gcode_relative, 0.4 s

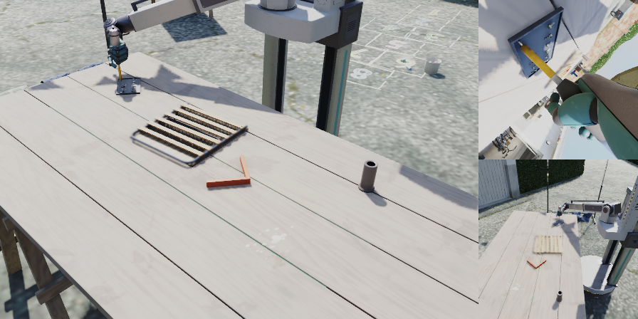R 625 -392 112, 93 35 -11, -37 90 -24, 0, tips 36 65 102, 19 31 74, 6 29 74, -8 25 71, -21 27 71. Base. Camera 1573 1208 853, -61 -56 -56, -68 73 1

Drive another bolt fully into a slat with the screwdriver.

G91 G1 X-0.2 Y-5.0 Z7.1 A0.1 B-0.1 C-4.8 S0.0
